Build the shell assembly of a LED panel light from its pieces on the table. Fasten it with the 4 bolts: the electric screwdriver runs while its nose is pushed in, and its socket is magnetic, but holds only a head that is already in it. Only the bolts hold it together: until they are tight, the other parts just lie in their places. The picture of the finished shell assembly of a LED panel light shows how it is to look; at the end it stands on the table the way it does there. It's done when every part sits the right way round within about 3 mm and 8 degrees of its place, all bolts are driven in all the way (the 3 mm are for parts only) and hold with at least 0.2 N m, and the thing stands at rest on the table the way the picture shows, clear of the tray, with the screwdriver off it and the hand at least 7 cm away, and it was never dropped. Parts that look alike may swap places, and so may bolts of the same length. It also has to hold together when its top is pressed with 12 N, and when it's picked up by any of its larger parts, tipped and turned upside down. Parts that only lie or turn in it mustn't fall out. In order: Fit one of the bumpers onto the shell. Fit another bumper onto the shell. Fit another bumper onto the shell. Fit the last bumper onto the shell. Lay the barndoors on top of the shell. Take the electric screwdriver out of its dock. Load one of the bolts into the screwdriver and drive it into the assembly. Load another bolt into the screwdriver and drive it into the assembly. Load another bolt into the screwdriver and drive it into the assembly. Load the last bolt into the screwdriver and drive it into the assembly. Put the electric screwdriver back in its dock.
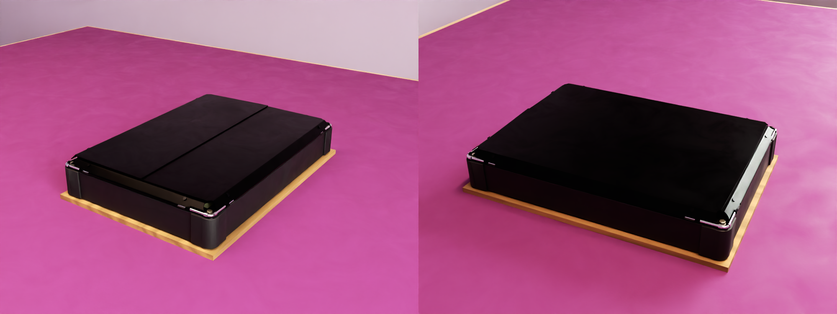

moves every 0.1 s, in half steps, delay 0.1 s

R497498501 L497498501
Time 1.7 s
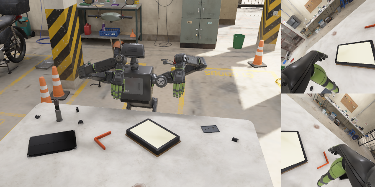C528 R460713645500600500482500402096t515488623i521606624m504606625r487607622l472604602e395693687 L552713650500600500518500598096t515512623i521394624m504394625r487393622l472396602e604695725

hold
hold
hold
L499498502
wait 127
R499498502 L497496501
R499492502 L497490501
R499480502e500480500 L497478501e500482500
R497466501e498466499 L499466502e503468499
R497456501e498454499 L499456502e503458499
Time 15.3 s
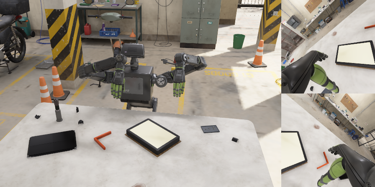C528 R460711645500600500482500402096t515488623i521606624m504606625r487607622l472604602e395691687 L551711650500600500518500598096t515512623i521394624m504394625r487393622l472396602e603693725

R497450501e501450498 L497450501e503452499
R499442502e501442498 L497440501e501442498
R499434502e499434497 L497434501e503434499
R497430501e498428496 L499430502e506430499
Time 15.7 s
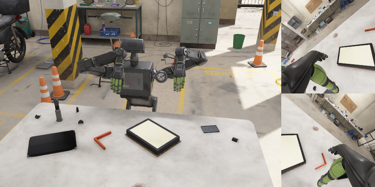C528 R460700645500600500482500402096t515488623i521606624m504606625r487607622l472604602e395681687 L551700650500600500518500598096t515512623i521394624m504394625r487393622l472396602e603682725

R499428502e496422492 L499428502e508424498
R499428502e495422487 L499428502e512422496
R499432502e492422483 L499430502e518422495
R499438502e489424480 L498436503e521424495
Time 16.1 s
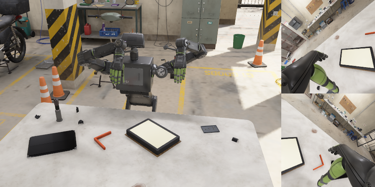C528 R460685645500600500482500402096t515488623i521606624m504606625r487607622l472604602e396667689 L552685650500600500518500598096t515512623i521394624m504394625r487393622l472396602e601669726

R497444501e487428477 L496446502e526428494
R497452501e486436474 L497454501e526434494
R498464503e485446473 L499464502e529444493
R498476503e485458473 L499476502e528456495
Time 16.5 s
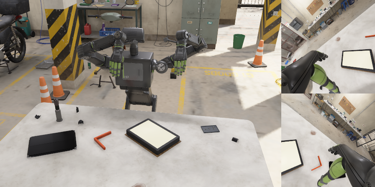C528 R460673645500600500482500402096t515488623i521606624m504606625r487607622l472604602e397655690 L551673650500600500518500598096t515512623i521394624m504394625r487393622l472396602e600657726

Re487472477 L499488502e525470495
Re489484480 Le521482495
R497498501
hold
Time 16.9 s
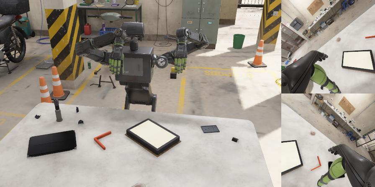C528 R460670645500600500482500402096t515488623i521606624m504606625r487607622l472604602e395650688 L552670650500600500518500598096t515512623i521394624m504394625r487393622l472396602e603652725

R498498503
hold
hold
Li499500500m500513500r500505501
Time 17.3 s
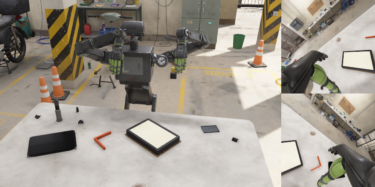C528 R460670645500600500482500402096t515488623i521606624m504606625r487607622l472604602e395650687 L552670650500600500518500598096t515512623i521394624m504394625r487393622l472396602e603652725

Li496500500m500539491r500528499l501515506
Li495500500m501555468r501559478l505546502
Li496500500m502544454r502557452l507562477
Lm502520462r503531449l505544453
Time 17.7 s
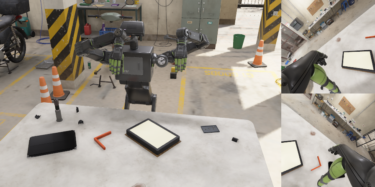C528 R460670645500600500482500402096t515488623i521606624m504606625r487607622l472604602e395650687 L552670650500600500518500598082t515512623i517394624m504436613r487429618l474418609e603652725

Lm501505481l502515461
Ll500500480
hold
Lr500500499l501500498
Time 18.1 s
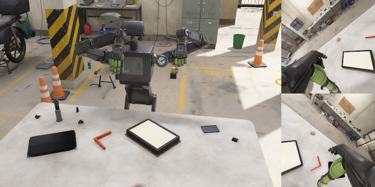C528 R460670645500600500482500402096t515488623i521606624m504606625r487607622l472604602e395650687 L552670650500600500518500598072t515512623i516395624m506456575r490460567l478461562e603652725

Ll501500499
R501500506502500497500
R507504507504500491500
R512508511507498486500e493506495
R517512514511498481500
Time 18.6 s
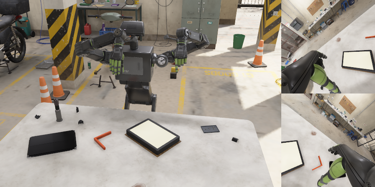C528 R461671645503600502482502402096t515488623i521606624m504606625r487607622l472604602e395651687 L552670650500600500518500598072t515512623i516395624m506457575r490460566l479461560e603652725

R524516519515498474500e489514495
R532518524520498467500
R536512532523500463500e485522497 L498496503
R540510537528502456500e481524499
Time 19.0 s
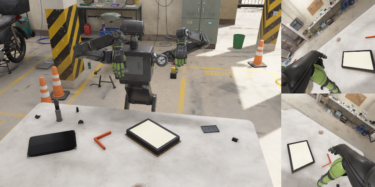C528 R467674649521597513486516402096t515488623i521606624m504606625r487607622l472604602e392654686 L552670650500600500518500598072t515512623i516395624m506457575r490460566l479461560e604651725

R543504544535504452500
R545496550542506446500e479536495
R543484554548508443500e474536499
R539470556555512441500e473540501
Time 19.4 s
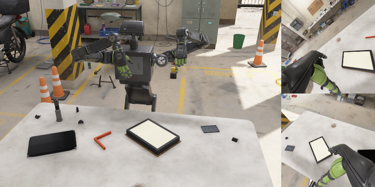C528 R478675659553577534494544411096t515488623i521606624m504606625r487607622l472604602e388661685 L552670650500600500518500598072t515512623i516395624m506457575r490460566l479461560e604652725

R535456555563514439500e473546501
R525440551573514439500e472548502
R514424543582516437500
R500414532589516440500e470554509
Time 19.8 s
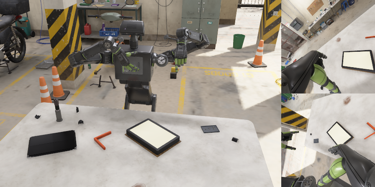C528 R488664671582525552514579440096t515488623i521606624m504606625r487607622l472604602e382670685 L552670650500600500518500598072t515512623i516395624m506457575r490460566l479461560e604651725

R484408516597516443500
R468402500604514443500e469554517
R450406481610510445500
R435414460617508446500
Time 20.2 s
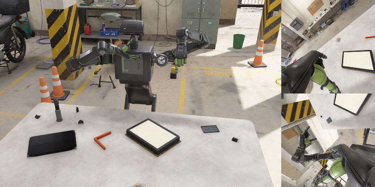C528 R485642674583456533547588499096t515488623i521606624m504606625r487607622l472604602e376681688 L552670650500600500518500598072t515512623i516395624m506457575r490460566l479461560e604652725

R421428439621504447500e469556527
R409448421622502445500
R397472406622500445500
R384496394622502443500
